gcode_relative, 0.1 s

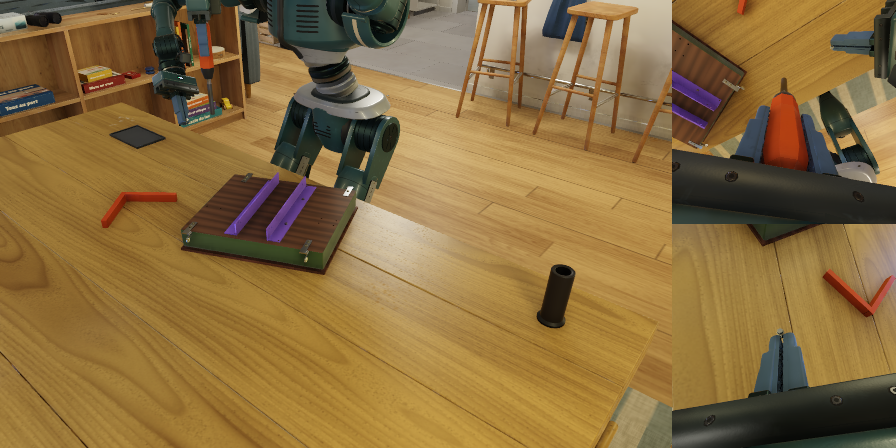R 356 -178 121, 32 60 -73, 92 -1 39, 2. L 353 -53 323, 0 0 -100, -67 -74 0, 30. Base. Camera 1159 1033 661, -65 -55 -52, -65 76 0

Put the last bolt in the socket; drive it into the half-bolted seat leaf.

T1 G91 G1 X-3.0 Y17.6 Z7.1 A5.8 B4.4 C-2.7 S0.0
T2 G91 G1 X0.0 Y0.0 Z0.0 A0.0 B0.0 C0.0 S1.0
